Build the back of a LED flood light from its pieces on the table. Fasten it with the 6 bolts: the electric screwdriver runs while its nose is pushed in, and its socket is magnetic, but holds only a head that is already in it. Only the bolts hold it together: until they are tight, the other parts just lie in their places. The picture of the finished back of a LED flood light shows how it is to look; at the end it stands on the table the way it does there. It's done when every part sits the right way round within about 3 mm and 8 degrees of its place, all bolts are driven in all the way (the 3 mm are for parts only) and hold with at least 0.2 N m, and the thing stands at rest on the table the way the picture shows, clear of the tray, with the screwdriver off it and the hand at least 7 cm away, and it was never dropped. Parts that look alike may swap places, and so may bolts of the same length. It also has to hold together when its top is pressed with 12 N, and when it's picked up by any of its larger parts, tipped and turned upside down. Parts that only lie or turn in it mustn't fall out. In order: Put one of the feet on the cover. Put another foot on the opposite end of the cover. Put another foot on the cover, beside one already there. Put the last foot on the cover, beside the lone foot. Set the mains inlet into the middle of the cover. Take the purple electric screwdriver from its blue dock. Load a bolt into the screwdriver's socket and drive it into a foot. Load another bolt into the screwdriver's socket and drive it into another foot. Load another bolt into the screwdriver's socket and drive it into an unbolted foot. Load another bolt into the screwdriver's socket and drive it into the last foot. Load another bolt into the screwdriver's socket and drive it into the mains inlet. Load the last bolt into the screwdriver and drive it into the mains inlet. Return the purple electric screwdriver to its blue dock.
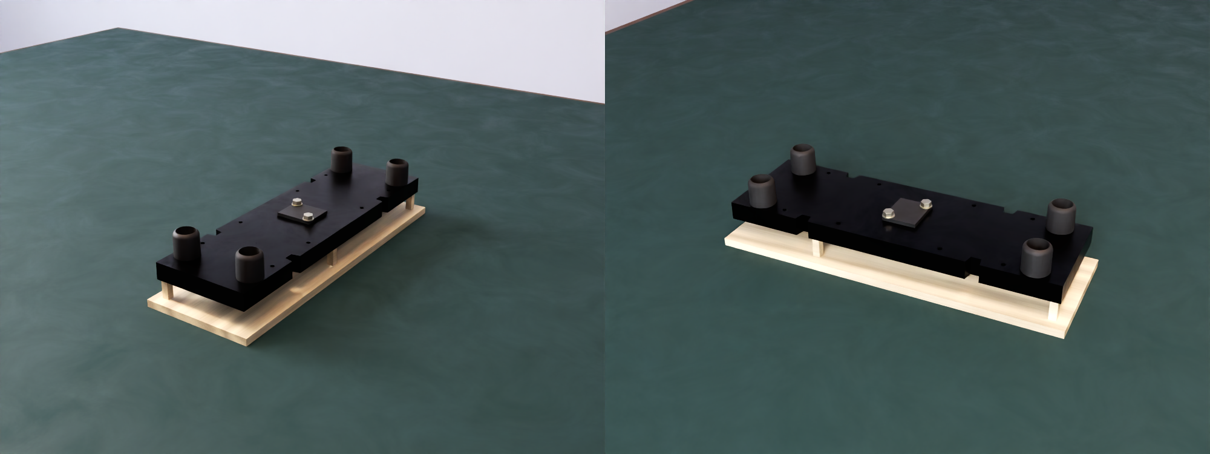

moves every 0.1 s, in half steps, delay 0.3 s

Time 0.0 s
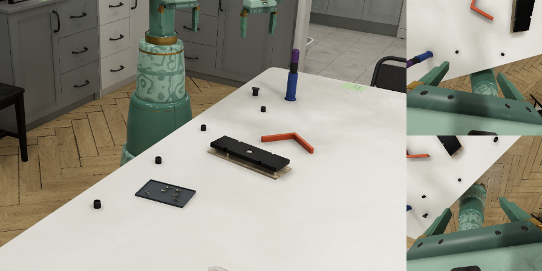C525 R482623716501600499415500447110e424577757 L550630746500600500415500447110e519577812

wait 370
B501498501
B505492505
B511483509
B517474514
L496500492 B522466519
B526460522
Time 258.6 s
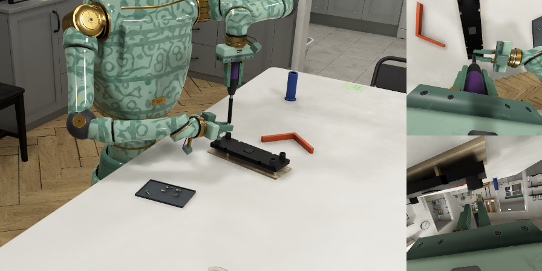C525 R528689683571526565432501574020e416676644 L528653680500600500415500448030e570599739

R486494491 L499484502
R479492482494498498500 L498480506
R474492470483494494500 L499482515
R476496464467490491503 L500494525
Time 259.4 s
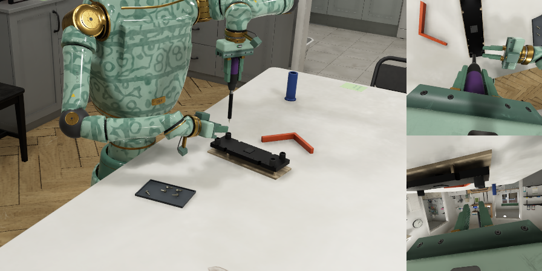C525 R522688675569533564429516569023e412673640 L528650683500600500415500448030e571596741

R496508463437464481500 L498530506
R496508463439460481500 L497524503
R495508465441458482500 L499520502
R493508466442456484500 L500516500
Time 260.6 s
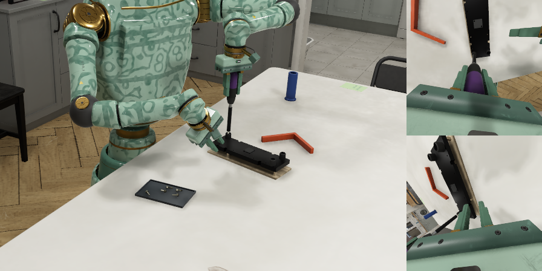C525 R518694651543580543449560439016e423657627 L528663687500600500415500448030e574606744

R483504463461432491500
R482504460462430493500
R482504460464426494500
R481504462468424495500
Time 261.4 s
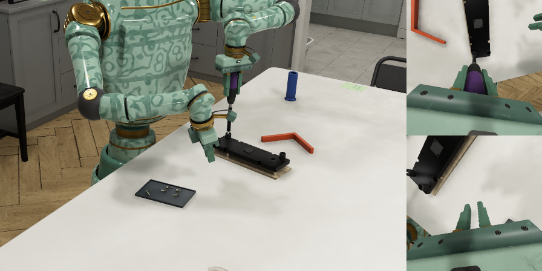C525 R513696634520594526540516410016e429651624 L528663687500600500415500448030e574606744

R476502464481420500500
R476502466483420501500
R474502466485420501500
R473502468487420500500
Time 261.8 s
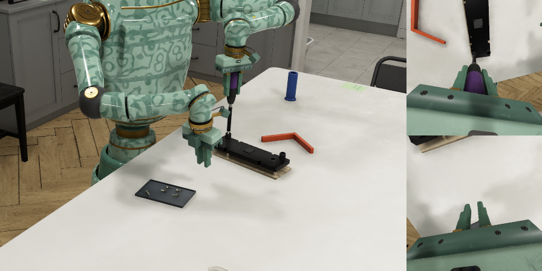C525 R509697626510598519583502444016e430649623 L528663687500600500415500448030e574606744

R472502469489420501500
R472502471491420501500
R470502471495420502500
R470502471497420503500
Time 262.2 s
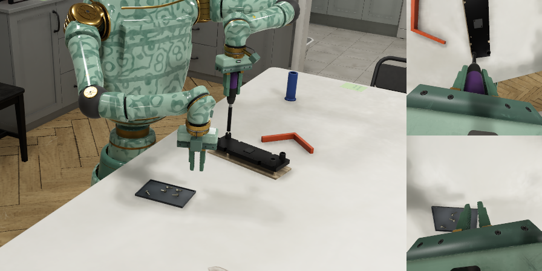C525 R504698620501599512600499499016e430649623 L528663687500600500415500448030e574606744

R470502471497420503500e487510502
R469502473499420502500
R469504474501420503500
R468504476502422501500
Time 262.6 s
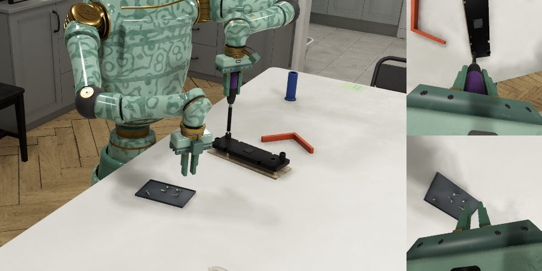C525 R498698614494600507584501554016e428649622 L528663687500600500415500448030e574606744

R470506477502426501500
R475510481502438501500
R483522488502456501500
R489530494502474501500
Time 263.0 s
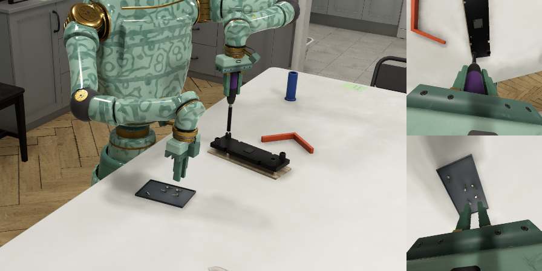C525 R491699609491600503541501591016e425651623 L528663687500600500415500448030e574606744

R494528498
R498518499
hold
hold
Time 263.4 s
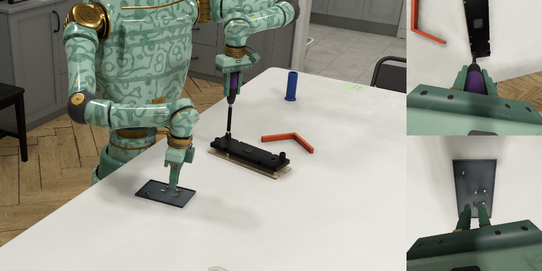C525 R487704607490599502514499599016e422654624 L528663687500600500415500448030e574606744

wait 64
L500500500
L500502500
L500504500
L498504499
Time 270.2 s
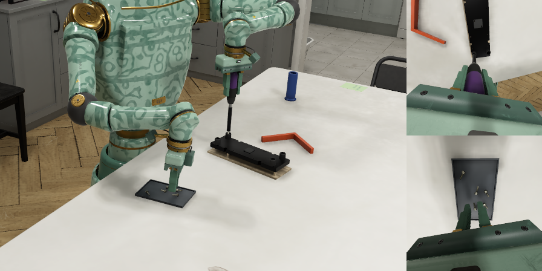C525 R487706607490599502514499599016e422655625 L528663687500600500415500448030e574606744

L497502501
L499502502
L499502502
L499504502
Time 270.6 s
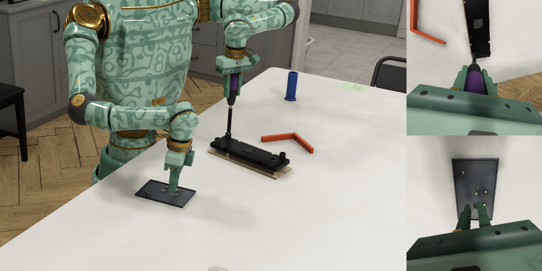C525 R487706607490599502514499599016e422655625 L528665687500600500415500448030e574607744

L500498500
hold
hold
hold
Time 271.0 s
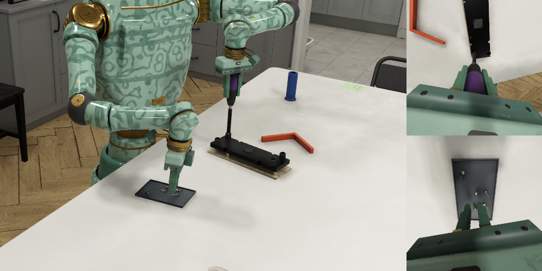C525 R487706607490599502514499599016e422655625 L528665687500600500415500448030e574607744

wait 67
L499500504
hold
L496500505
hold
hold
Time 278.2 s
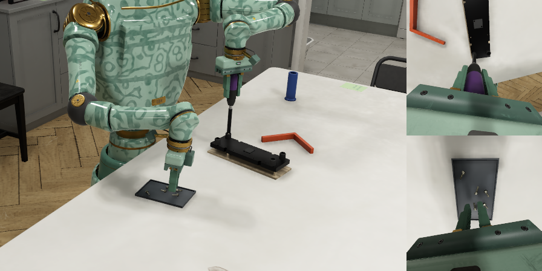C525 R487706607490599502514499599016e422655625 L528665687500600500415500448030e574607744

hold
hold
L500502500
hold
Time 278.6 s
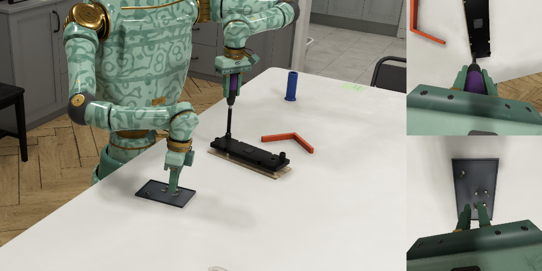C525 R487706607490599502514499599016e422655625 L528665687500600499415500448030e574607745

L499498502500500500500
hold
hold
hold
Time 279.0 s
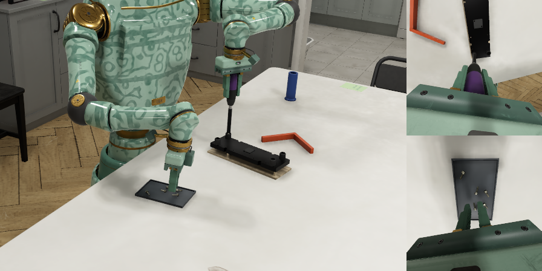C525 R487706607490599502514499599016e422655625 L528665687500600499415500448030e574607745

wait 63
L498496499502500501500
L498498499
hold
L500500500
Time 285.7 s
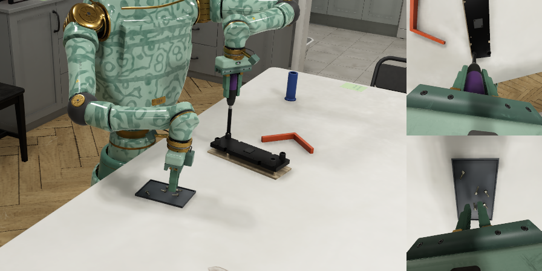C525 R487706607490599502514499599016e422655625 L528665687500600500415500448030e574607745

L500498500
hold
hold
hold
hold
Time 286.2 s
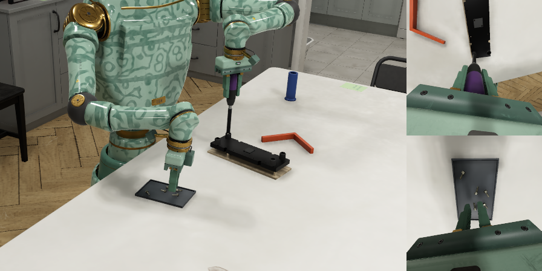C525 R487706607490599502514499599016e422655625 L528665687500600501415500448030e573607744

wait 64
L500498500
hold
L502498501
L502498501
hold
L500500500
hold
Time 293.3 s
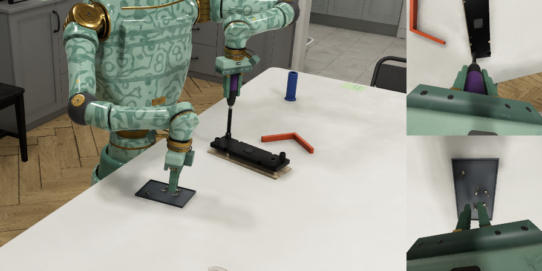C525 R487706607490599502514499599016e422655625 L528665687500600500415500448030e574607744

hold
L497498503
L497500503
L497502501
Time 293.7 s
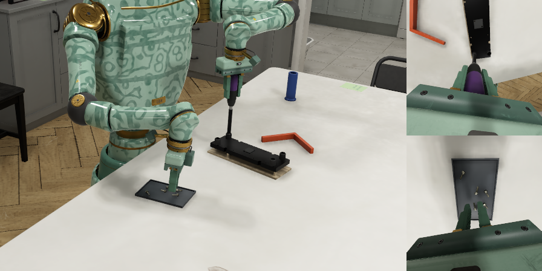C525 R487706607490599502514499599016e422655625 L528665687500600500415500448030e574607744

hold
L499500502
L499502502
L499504502
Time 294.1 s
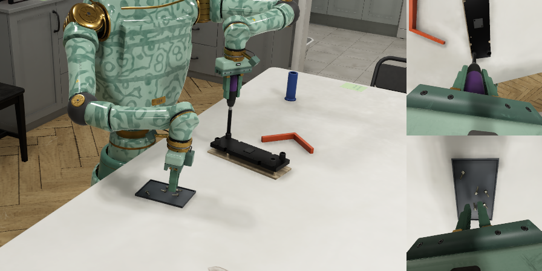C525 R487706607490599502514499599016e422655625 L528666687500600500415500448030e574608744

L500506500
L500504500
hold
L499498502
